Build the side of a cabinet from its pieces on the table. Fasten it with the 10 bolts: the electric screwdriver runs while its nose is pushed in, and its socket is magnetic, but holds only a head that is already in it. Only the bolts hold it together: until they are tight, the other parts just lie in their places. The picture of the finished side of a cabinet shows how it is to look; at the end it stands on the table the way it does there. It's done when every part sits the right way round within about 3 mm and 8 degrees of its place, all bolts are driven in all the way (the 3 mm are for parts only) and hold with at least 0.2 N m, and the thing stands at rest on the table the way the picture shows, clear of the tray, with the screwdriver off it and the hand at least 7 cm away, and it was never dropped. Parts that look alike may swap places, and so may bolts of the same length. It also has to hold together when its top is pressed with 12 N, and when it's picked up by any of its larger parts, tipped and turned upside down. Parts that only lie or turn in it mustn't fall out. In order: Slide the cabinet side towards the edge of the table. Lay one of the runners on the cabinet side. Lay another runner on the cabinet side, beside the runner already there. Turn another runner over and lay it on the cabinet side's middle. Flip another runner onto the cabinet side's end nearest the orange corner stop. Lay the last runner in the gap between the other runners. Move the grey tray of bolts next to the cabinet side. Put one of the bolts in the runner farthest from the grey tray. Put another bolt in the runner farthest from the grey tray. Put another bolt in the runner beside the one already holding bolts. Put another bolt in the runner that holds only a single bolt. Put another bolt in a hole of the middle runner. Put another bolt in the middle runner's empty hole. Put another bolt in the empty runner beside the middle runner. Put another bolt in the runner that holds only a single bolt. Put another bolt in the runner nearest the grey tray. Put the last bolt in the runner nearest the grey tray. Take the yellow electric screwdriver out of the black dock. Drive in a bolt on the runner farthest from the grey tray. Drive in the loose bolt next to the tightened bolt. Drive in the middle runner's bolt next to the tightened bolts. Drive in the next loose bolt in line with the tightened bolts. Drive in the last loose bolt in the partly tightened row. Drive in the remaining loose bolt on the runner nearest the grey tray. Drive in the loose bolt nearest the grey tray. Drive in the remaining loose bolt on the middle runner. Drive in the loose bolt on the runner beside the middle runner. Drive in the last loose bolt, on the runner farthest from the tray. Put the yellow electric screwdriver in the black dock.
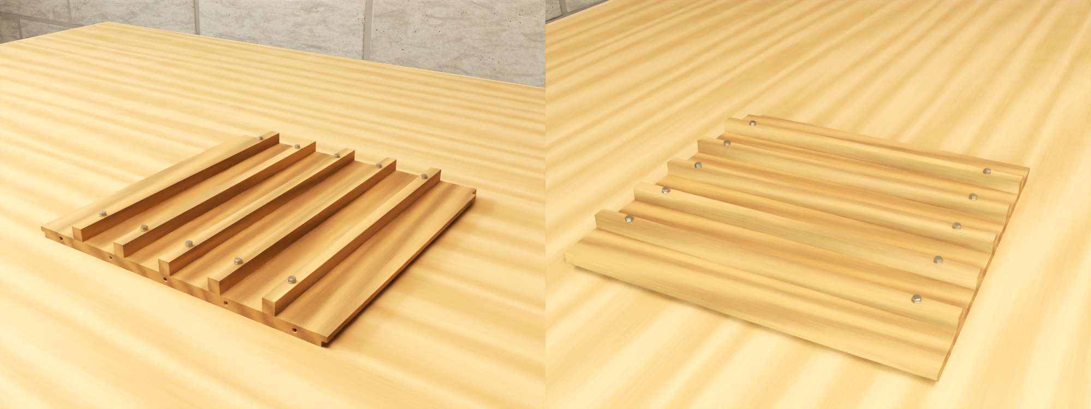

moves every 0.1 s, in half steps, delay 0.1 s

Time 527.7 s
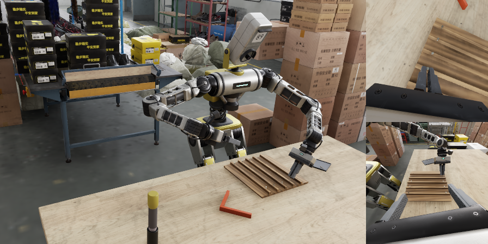C523 R562665591577546544557480420100e473641622 L639714601454582466437496578006e682658688

hold
L500502500
L500506500
L499510501
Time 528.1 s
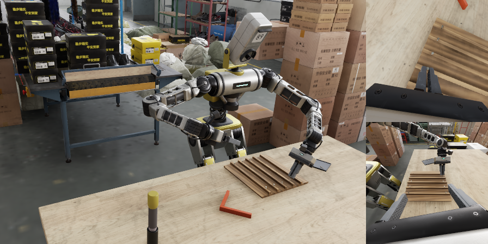C523 R562665591577546544557480420100e473641622 L639714601454582466437496578006e681658688

L499510501
L501508501
hold
hold
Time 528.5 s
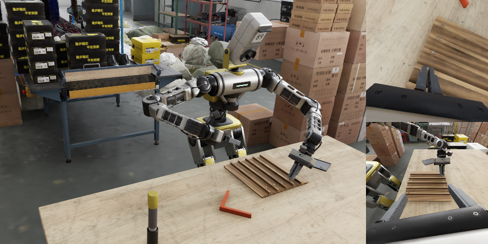C523 R562665591577546544557480420100e473641622 L639716601454582466437497578006e681659688

hold
L500500500
Le491522505
hold
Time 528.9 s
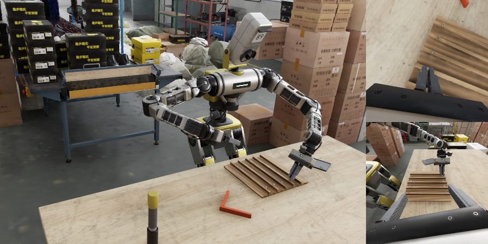C523 R562665591577546544557480420100e473641622 L639716601454582466437497578006e681659688

L500502500
hold
L500502500
L500506500
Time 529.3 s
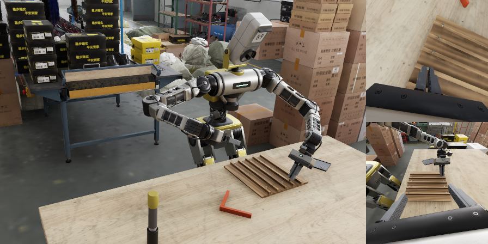C523 R562665591577546544557480420100e473641622 L639716601454582466437496578006e680662689

L500508500
hold
hold
hold
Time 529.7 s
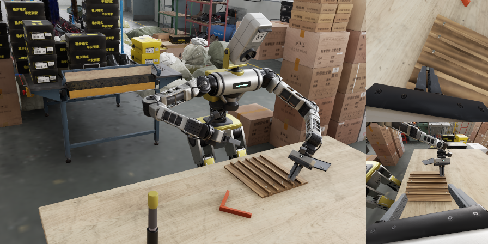C523 R562665591577546544557480420100e473641622 L639717601454582466437496577006e680662689

hold
hold
hold
hold
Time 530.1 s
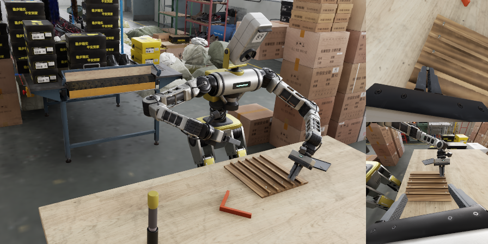C523 R562665591577546544557480420100e473641622 L639717601454582466437496578006e680662689

hold
hold
hold
hold
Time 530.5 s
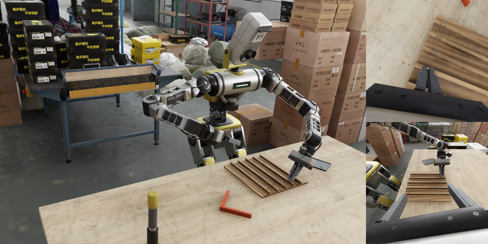C523 R562665591577546544557480420100e473641622 L639717601454582466437497578006e680662689

hold
hold
hold
hold
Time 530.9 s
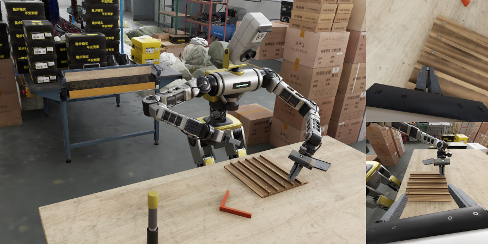C523 R562665591577546544557480420100e473641622 L639717601454582466437497578006e680662689

hold
hold
hold
hold
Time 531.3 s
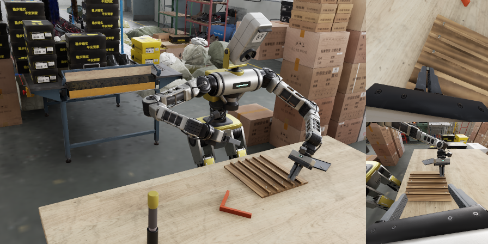C523 R562665591577546544557480420100e473641622 L639717601454582466437497578006e680662689

hold
hold
hold
hold
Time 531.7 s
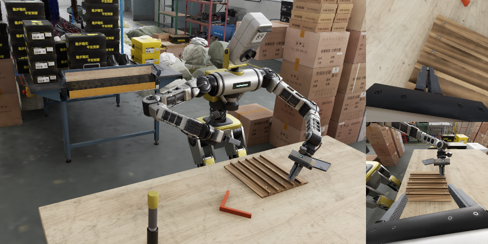C523 R562665591577546544557480420100e473641622 L639717601454582466437497578006e680662689

hold
hold
hold
hold
